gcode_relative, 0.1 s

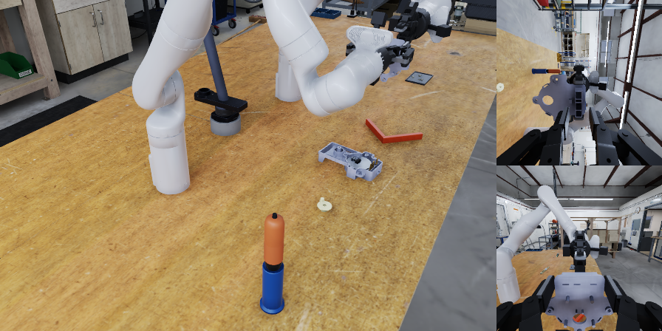R 487 -16 369, 0 100 0, 100 0 0, 70. L 489 63 369, 0 -100 0, 0 0 100, 30. Camera 752 -1003 692, -46 69 -56, 84 55 -1

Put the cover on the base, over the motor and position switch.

T1 G91 G1 X0.0 Y0.0 Z0.0 A0.0 B0.0 C0.0 S60.4
T2 G91 G1 X1.0 Y-5.2 Z0.0 A0.4 B0.3 C0.1 S30.2
